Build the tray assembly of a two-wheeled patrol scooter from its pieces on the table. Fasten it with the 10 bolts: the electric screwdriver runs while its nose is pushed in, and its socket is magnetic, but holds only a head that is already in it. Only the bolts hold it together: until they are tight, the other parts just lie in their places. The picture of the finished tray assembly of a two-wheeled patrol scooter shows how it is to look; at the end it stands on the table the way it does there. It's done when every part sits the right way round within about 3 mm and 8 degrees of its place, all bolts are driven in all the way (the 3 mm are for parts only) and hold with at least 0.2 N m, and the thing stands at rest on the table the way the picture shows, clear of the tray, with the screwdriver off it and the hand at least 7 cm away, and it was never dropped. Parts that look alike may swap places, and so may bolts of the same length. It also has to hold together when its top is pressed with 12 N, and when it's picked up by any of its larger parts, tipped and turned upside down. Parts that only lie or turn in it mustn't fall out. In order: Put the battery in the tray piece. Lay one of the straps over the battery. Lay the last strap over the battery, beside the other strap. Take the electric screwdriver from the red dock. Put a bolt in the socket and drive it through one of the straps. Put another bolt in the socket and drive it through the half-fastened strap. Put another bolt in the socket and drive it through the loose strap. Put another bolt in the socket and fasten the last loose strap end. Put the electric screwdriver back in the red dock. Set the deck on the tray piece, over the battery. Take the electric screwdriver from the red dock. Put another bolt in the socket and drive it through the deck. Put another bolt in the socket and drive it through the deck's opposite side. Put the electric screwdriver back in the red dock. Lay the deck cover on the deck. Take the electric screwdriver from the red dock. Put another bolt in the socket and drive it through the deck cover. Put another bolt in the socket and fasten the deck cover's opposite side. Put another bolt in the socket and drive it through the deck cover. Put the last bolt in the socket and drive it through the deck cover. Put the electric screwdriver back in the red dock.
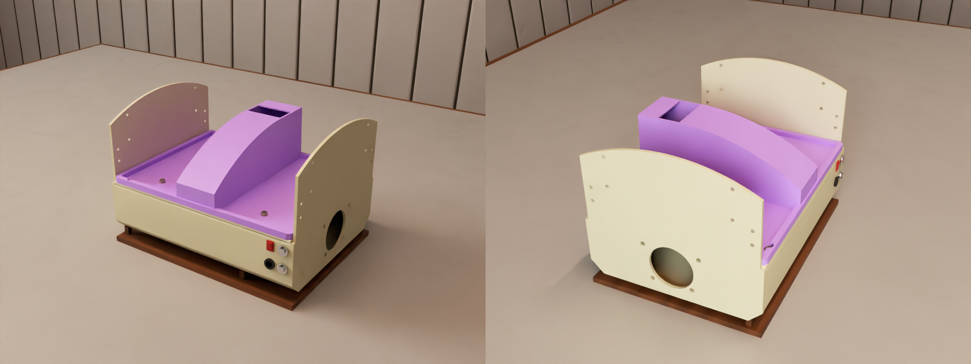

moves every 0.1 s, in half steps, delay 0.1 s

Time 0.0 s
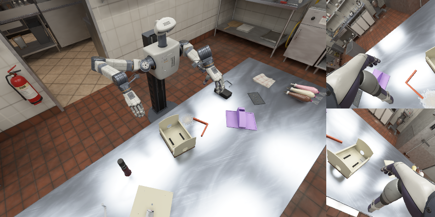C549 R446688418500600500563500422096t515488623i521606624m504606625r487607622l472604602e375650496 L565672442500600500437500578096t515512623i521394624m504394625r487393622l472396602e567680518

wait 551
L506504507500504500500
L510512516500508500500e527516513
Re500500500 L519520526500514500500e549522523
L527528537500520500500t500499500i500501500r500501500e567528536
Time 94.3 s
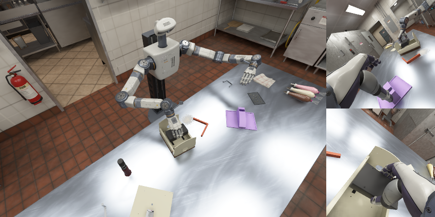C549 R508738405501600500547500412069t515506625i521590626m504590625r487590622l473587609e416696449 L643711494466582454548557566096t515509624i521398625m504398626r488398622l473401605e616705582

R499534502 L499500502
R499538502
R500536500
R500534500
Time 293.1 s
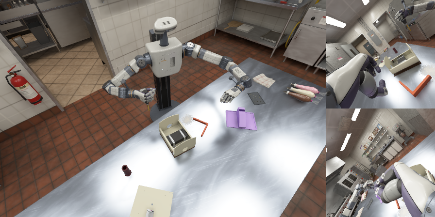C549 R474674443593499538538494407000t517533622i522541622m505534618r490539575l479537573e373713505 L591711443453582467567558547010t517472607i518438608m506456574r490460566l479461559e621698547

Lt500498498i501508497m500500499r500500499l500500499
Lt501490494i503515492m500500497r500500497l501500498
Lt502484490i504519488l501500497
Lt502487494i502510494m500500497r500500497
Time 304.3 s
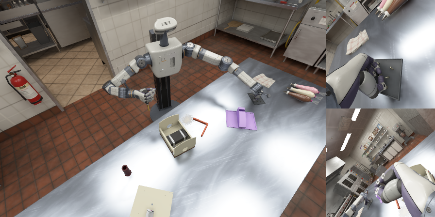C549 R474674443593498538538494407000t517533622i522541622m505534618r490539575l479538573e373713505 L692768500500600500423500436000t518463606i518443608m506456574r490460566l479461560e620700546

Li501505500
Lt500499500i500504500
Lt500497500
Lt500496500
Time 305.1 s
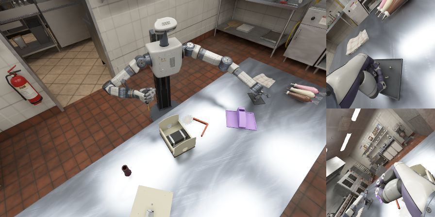C549 R474674443593498538538494407000t517533622i522541622m505534618r490539575l479538573e373713505 L692768500500600500423500436000t518462606i519449608m506456573r490460565l479461559e620700546

Lt500499500l500500499
Ll500500499
Lr500499499
hold
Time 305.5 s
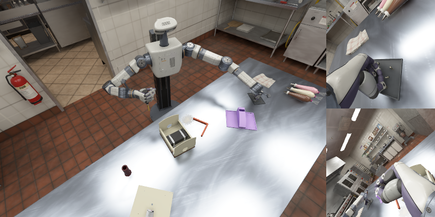C549 R474674443593498538538494407000t517533622i522541622m505534618r490539575l479538573e373713505 L692768500500600500423500436000t518462606i519449608m507456571r490460563l479460557e620700546

hold
hold
hold
hold
hold
Rt504519493
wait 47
R504500500t505519493
R509502500501500503500 L500500500
R516504499503500504500 L502496501
R525506499505502504500 L502492501
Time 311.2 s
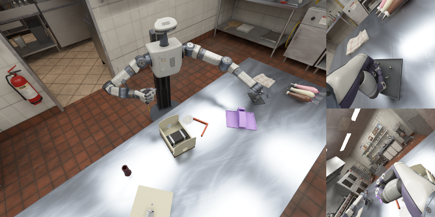C549 R475674443593499538538495407000t517533622i522541622m505534618r490539575l479538573e373713504 L692768500500600500423500436000t518462606i519449608m507456571r490459562l479460557e620700546

R537510496505502504500 L500484500
R549514494506502505500 L497478501500502500500
R554516494508504506500 L491472500503510499500e518476528
R555516495510504507500 L482462496505518498500
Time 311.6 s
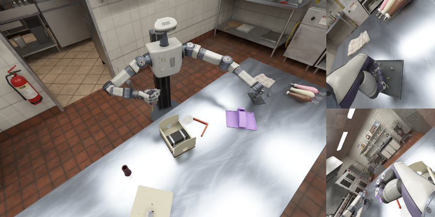C549 R483676442593499537537500407000t517533622i522541622m505534618r490539575l479538573e375711500 L692765500500600500423500436000t518462606i519449608m507456571r490459562l479460557e622698548

R555516497510504507500 L473454492505528498500
R555518497509504509500 L464452487508540497500
R555520495509504509500 L454454481511550496500
R556522493510504507500 L443460475512556497500
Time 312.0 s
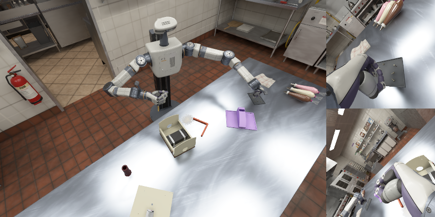C549 R495680441594501534534508406000t517533622i522541622m505534618r490539575l479538573e379708493 L686756498503600505411505454000t518462606i519449608m507456571r490459562l479460557e627692558

R556522493510504507500 L434466471513560495500
R556518493509504509500 L429474473513560495500e509480537
R556518493509504509500 L424480473514562493500
R558518494510504507500 L421490471515562492500
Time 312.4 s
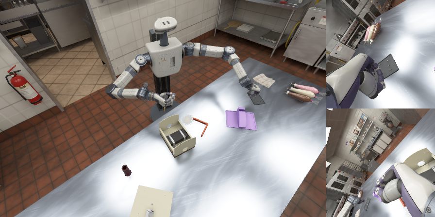C549 R508685439595502532532517407000t517533622i522541622m505534618r490539575l479538573e387708486 L673748493510599512401511497000t518462606i519449608m507456571r490459562l479460557e629687568

R558520494510502507500 L419496471515562492500
R556518493510502507500 L422496472515560492500
R556520493509504509500 L420496473514560489500
R557518496509504509500 L417498474513560486500e502492505
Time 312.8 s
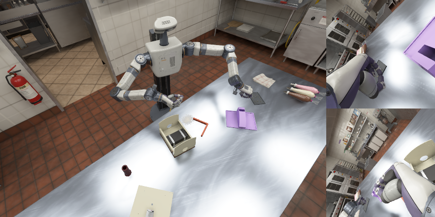C549 R521690438595504531529525408000t517533622i522541622m505534618r490539575l479538573e397711479 L656746487524596515411515543000t518462606i519449608m507456571r490459562l479460557e630686572

R557518496510504507500e555512473 L417498474513560486500
R558516494510504507500 L420498473513558486500t499499499
R559516492509504509500 L422500474514558484500
R557518491509504509500 L423502475513560482500
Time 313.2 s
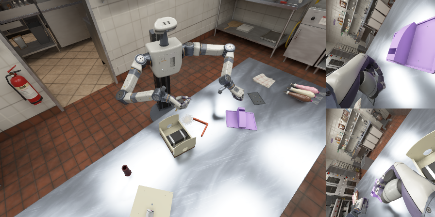C549 R533694436596506529526533409000t517533622i522541622m505534618r490539575l479538573e409714473 L639745481540591511441517579000t518462606i519449608m507456571r490459562l479460557e630685572

R555520491510504507500 L423502475511560481500
R557520491508502506500 L422502474509558480500t500499500e498496490
R554522492510502507500 L422502474507558481500
R552522493510504507500 L420500478508560479500
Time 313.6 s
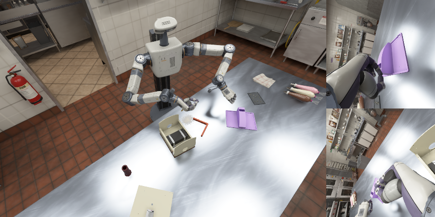C549 R546698434596508528522541411000t517533622i522541622m505534618r490539575l479538573e422715470 L622745474556583497483515597000t517462606i519449608m507456571r490459562l479460557e630685571

R548526496509504509500 L420502478506558478500
R547528500509504509500 L420498473504558478500e498496481
R542536500510504507500 L419500475502560477500
R537542497510504507500 L422498477500560476500
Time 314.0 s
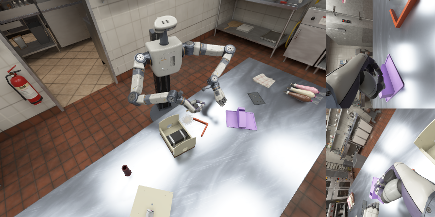C549 R557704433596510526518548414000t517533622i522541622m505534618r490539575l479538573e432716469 L605745468562574474529509595000t517462606i519449608m507456571r490459562l479460557e629685567

R532544497510504507500e531508499 L422496479498558477500e496494480
R531548499510502507500 L425498476495558478500
R526544497508502506500 L427498477493558477500
R521538497508502506500 L427498477491556478500
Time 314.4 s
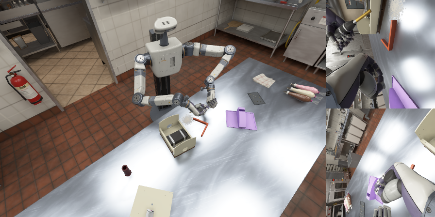C549 R564715433596512525515555418000t517533622i522541622m505534618r490539575l479538573e440719469 L588744462557562446568501573000t517462606i519449608m507456571r490459562l479460557e629684563

R516530499506502507500 L436500481491550481500
R511518501 L448502484494542484500e493488477
R504508500501502503500e504500500 L465502490494530489500
L477502493497520492500
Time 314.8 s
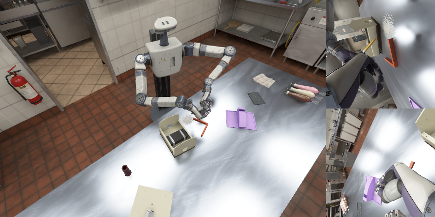C549 R568721432596514524512558420000t517533622i522541622m505534618r490539575l479538573e444720471 L573744457541550424590492544000t517462606i519449608m507456571r490459562l479460557e627683558

L486502496500512496500t501499500
R500494500
R499500502501500503500
hold
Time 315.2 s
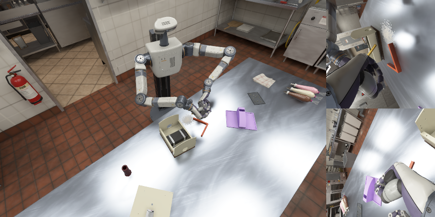C549 R568722432596514524512558420000t517533622i522541622m505534618r490539575l479538573e444721470 L570744455535548420593489534000t517462606i519449608m507456571r490459562l479460557e627683556

hold
hold
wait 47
R503494499500498500500
R506486496499498497500
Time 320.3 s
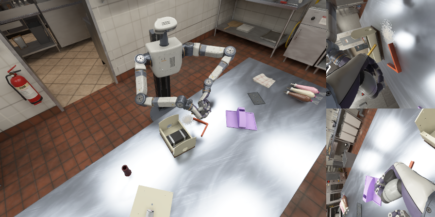C549 R568722432596514524512559420000t517533622i522541622m505534618r490539575l479538573e444721470 L570744455535548420593489534000t518462606i519449608m507456571r490459562l479460557e627683556

R514474493496496494500
R520464490494494490500
R526452488492492485500
R530438492490488480500e523482493
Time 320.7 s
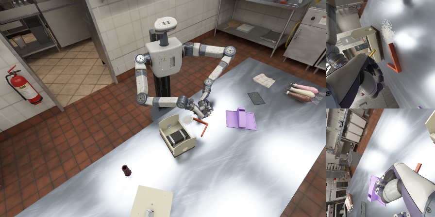C549 R572716430596508527519555418000t517533622i522541622m505534618r490539575l479538573e447719470 L570744455535548420593489534000t518462606i519449608m507456571r490459562l479460557e627683556

R531432504487486476500
R529428518484486473500
R526434534484486473500
R523444546484484473500
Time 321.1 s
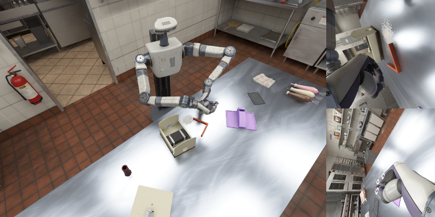C549 R578700433593493537537540416000t517533622i522541622m505534618r490539575l479538573e452717469 L570744455535548420593489534000t518462606i519449608m507456571r490459562l479460557e627683556

R517460552486484473500
R513480552488488479500e509528518
R507494545490492484500
R502504534494494489500 Lt500499499
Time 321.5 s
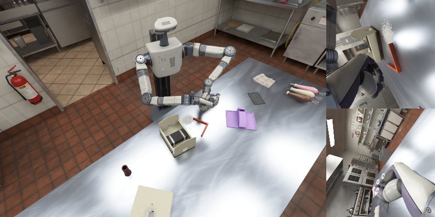C549 R582693445585480548552523418000t517533622i522541622m505534618r490539575l479538573e456724473 L570744455535548420593489534000t518462606i519449608m507456571r490459562l479460557e627683556

R500508524
R501512516498498499500
R501510507
R501506503
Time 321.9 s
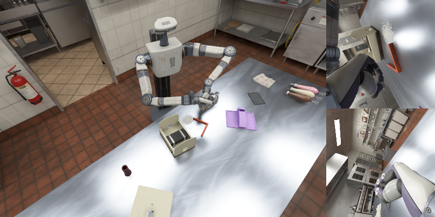C549 R582695449584478550554520418000t517533622i522541622m505534618r490539575l479538573e456727475 L570744455535548420593489534000t518462606i519449608m507456571r490459562l479460557e627683556

hold
R502500501
hold
hold
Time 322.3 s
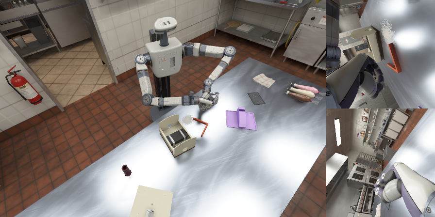C549 R582696449584478550554520418000t517533622i522541622m505534618r490539575l479538573e456727476 L570744455535548420593489534000t518462606i519449608m507456571r490459562l479460557e627683556

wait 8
Lt500499500
hold
hold
Ri495488493
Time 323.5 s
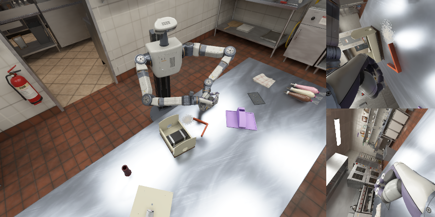C549 R582696449584478550554520418000t517533622i522541622m505534618r490539575l479538573e456727476 L570744455535548420593489534000t518462606i519449608m507456571r490459562l479460557e627683556

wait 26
R501502503
R503506504
R503506504
R499504502
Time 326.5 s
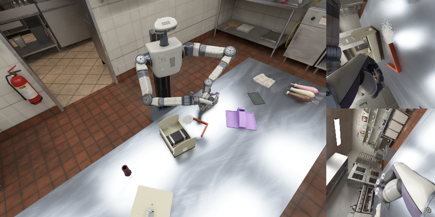C549 R582697449584478550554520418000t517533622i522541622m505534618r490539575l479538573e456728476 L570744455535548420593489534000t518462606i519449608m507456571r490459562l479460557e627683556

hold
R500502500
hold
R499502502
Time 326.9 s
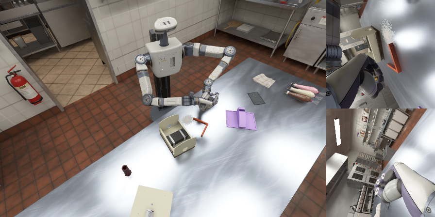C549 R582697449584478550554520418000t517533622i522541622m505534618r490539575l479538573e456728476 L570744455535548420593489534000t518462606i519449608m507456571r490459562l479460557e627683556

hold
R499500502
R501500503
hold
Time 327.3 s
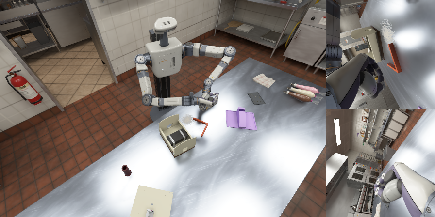C549 R582698450584478550554520418000t517533622i522541622m505534618r490539575l479538573e456728476 L570744455535548420593489534000t518462606i519449608m507456571r490459562l479460557e627683556

R502502501
hold
R500500500500500500500
R501500503 L500498500
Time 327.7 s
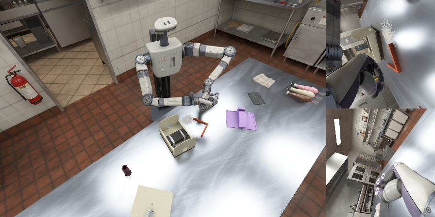C549 R583698450584479550554520418000t517533622i522541622m505534618r490539575l479538573e456729477 L570744455535548420593489534000t518462606i519449608m507456571r490459562l479460557e627683556

hold
R500498500
hold
hold
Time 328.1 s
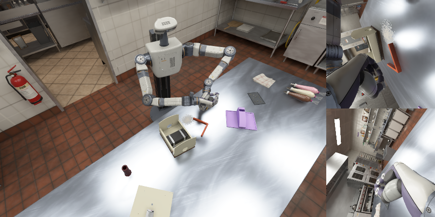C549 R583698450584478550554520418000t517533622i522541622m505534618r490539575l479538573e456729477 L570744455535548420593489534000t518462606i519449608m507456571r490459562l479460557e627683556

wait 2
L499500502
hold
R500498500
R501496498i495487492
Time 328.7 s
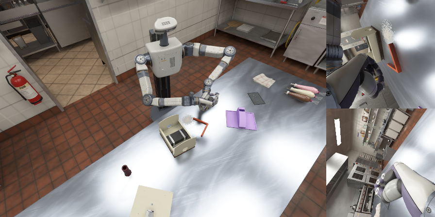C549 R583698450584478550554520418000t517533622i522541622m505534618r490539575l479538573e456729477 L570744455535548420593489534000t518462606i519449608m507456571r490459562l479460557e627683556

R499494497
R499494497
R499492497t506521493i495488493
R499490497
